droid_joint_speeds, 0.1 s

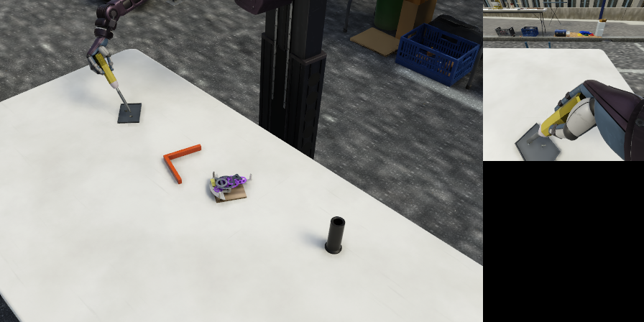R joints 35 50 -44 79 77 -44 32, 555 -237 165, -4 61 -79, 97 -15 -17, 21, tips 13 13 105, 20 45 105, 5 47 105, -8 36 47, -18 35 42. Torso joints 771. Base. Camera 1091 1340 1164, -44 -61 -66, -81 58 1

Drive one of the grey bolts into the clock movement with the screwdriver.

[0.11, -0.09, -0.01, -0.08, 0.08, -0.03, -0.47, 0.92, 0.000, 0.000, 0.000, 0.000, 0.000, 0.000, 0.000, 0.000, 0.000, 0.000, 0.000, 0.000, 0.000, 0.000, 0.000, 0.000, 0.000, 0.000, 0.00]
